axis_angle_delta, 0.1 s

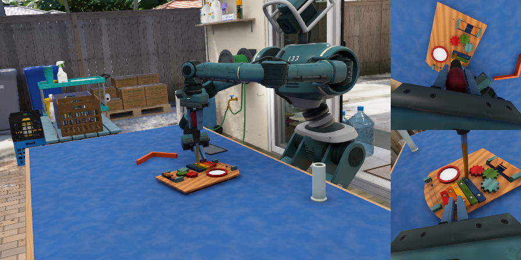R 499 -31 42, 7 82 -57, 100 -9 0, 7. L 543 36 197, 0 0 -100, 34 -94 0, 34. Base. Camera 1083 1354 520, -37 -90 -23, -92 39 -7

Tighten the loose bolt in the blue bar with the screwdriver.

right position: -0.1 -0.1 -0.6; rotation: -0.90 0.43 0.01 0.7; gripper: 0.9
left position: 0.0 0.0 -0.2; gripper: 0.0
